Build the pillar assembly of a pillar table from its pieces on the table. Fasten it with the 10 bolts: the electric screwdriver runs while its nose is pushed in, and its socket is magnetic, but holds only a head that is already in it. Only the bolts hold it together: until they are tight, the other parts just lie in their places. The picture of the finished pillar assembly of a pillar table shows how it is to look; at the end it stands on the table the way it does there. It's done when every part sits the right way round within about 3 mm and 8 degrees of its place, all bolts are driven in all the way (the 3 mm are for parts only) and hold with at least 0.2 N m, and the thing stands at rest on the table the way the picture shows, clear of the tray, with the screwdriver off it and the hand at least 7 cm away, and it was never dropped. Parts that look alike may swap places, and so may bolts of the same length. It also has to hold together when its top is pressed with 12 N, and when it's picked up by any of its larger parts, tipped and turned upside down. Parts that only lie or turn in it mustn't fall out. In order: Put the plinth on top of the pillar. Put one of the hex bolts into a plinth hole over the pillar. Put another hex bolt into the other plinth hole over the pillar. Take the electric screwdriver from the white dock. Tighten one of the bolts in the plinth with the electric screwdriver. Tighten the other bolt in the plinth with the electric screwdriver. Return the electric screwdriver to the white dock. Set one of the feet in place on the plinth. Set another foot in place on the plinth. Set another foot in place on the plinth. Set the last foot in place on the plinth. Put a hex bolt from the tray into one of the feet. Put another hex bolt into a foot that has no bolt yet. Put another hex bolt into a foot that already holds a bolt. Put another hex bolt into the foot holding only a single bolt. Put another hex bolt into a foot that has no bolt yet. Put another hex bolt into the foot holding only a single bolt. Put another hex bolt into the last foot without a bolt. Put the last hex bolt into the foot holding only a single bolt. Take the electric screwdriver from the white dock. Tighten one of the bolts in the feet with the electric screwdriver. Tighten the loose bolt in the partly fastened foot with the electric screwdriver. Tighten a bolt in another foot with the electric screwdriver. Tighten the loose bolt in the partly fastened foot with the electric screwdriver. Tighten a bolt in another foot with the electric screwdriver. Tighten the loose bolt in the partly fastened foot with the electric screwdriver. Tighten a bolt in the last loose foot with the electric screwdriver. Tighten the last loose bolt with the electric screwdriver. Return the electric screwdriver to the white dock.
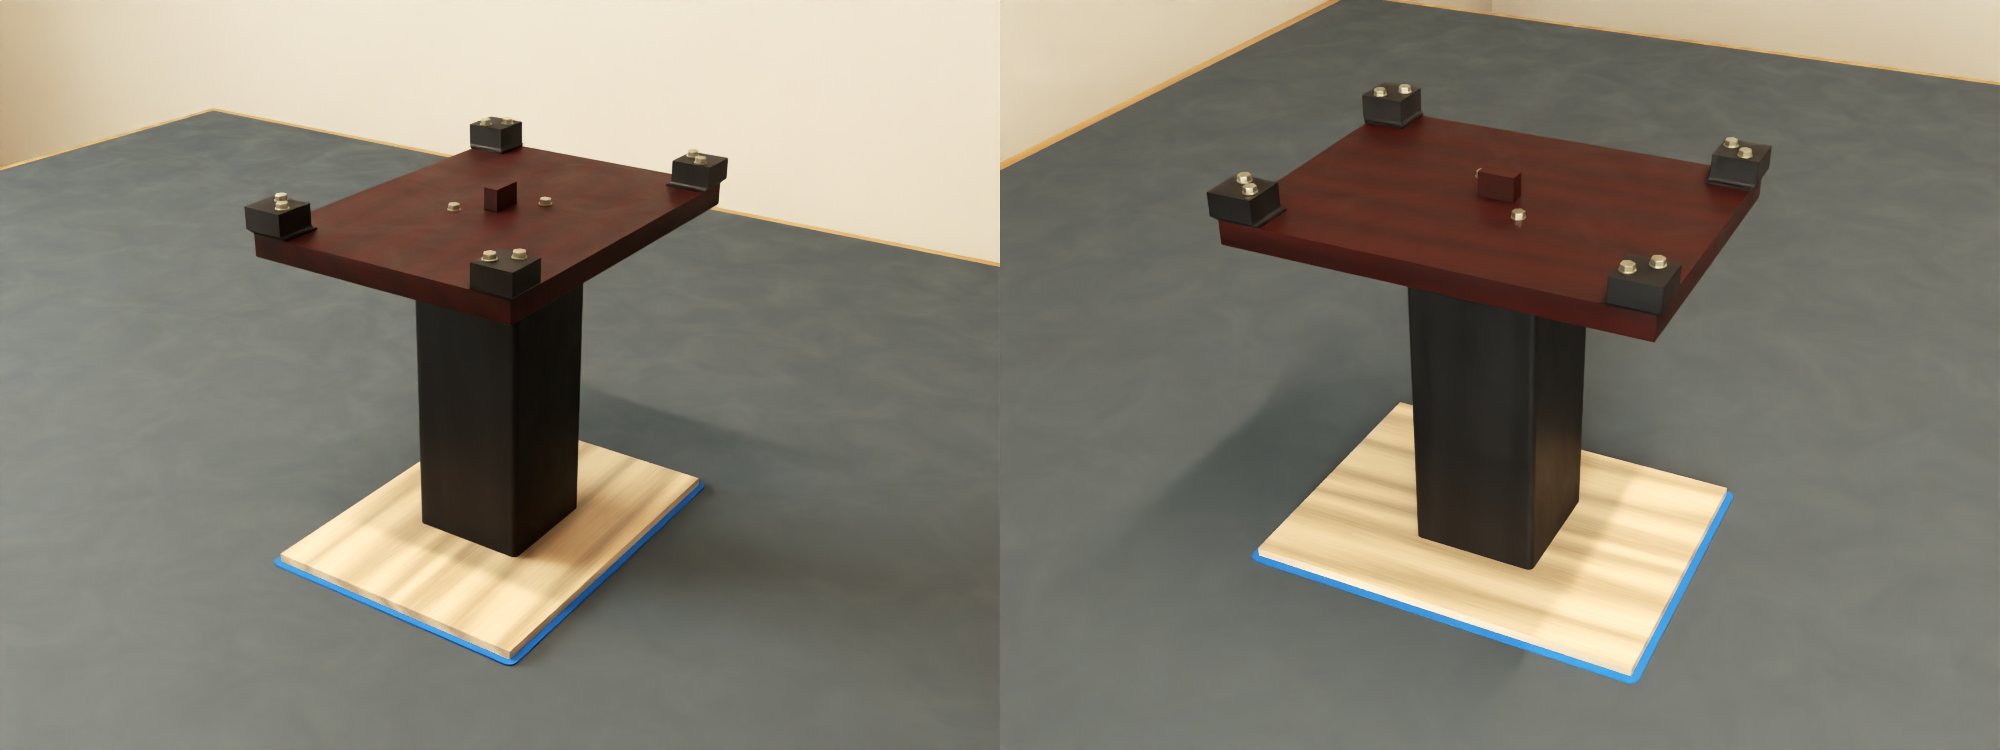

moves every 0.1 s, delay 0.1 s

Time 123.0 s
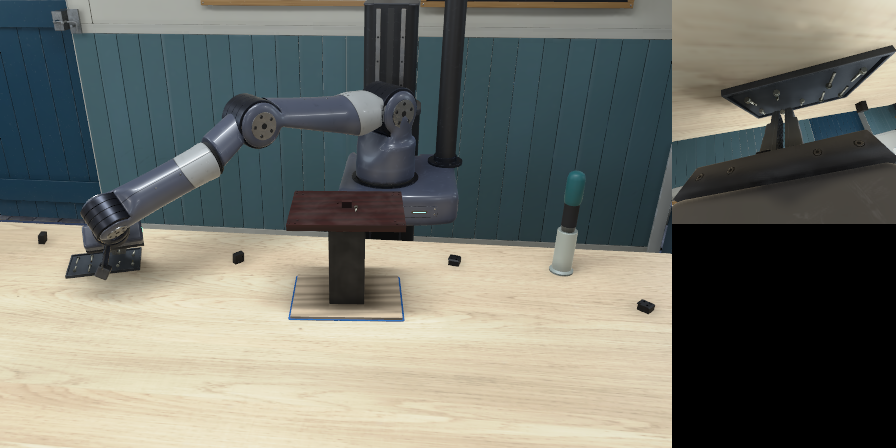C525 R380653549476567570405500468006e456582556

R526477494492498496500
R536475491490497493500
R543474489488496492500
R546474488486496492500
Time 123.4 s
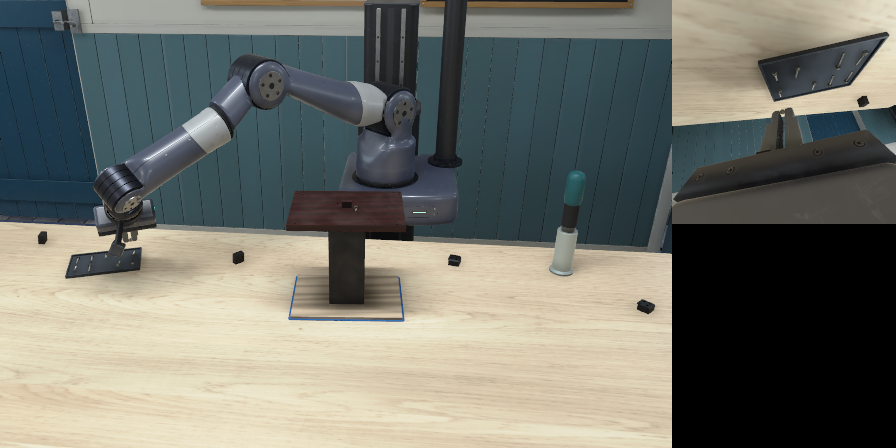C525 R390643546478575562407502464006e461561558

R545475487485497491500
R545477486485496490500
R545478487486496491500
R545478487486496491500
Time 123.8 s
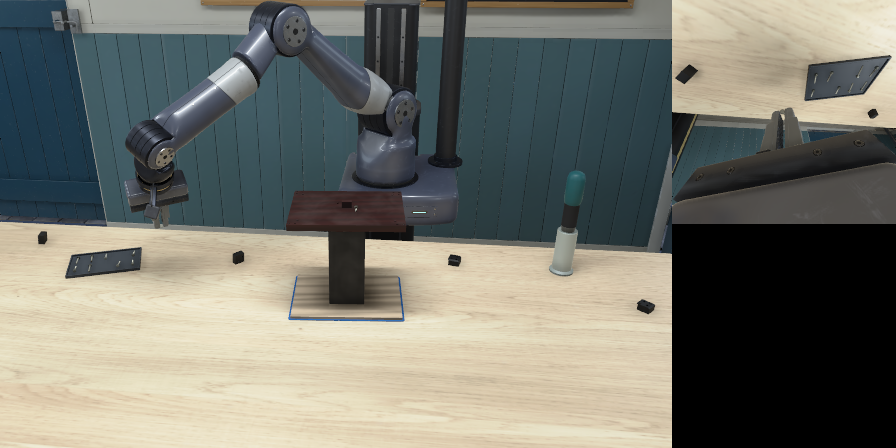C525 R410633541485589543410505457006e473538564

R546477486486496491500
R546476485486496491500
R546475484486495491500
R547477484486495491500
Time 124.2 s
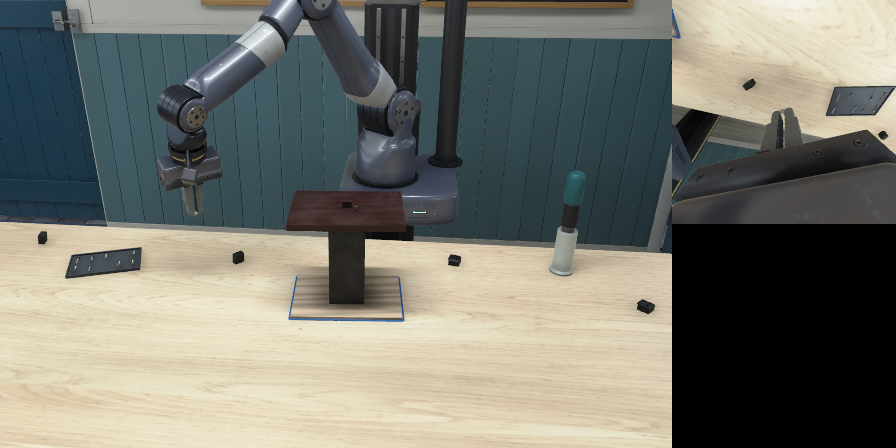C525 R430623534495597523414507450006e485523571

R547478485485495491500
R546479486486496490500
R545478486486496490500
R545477485486495491500
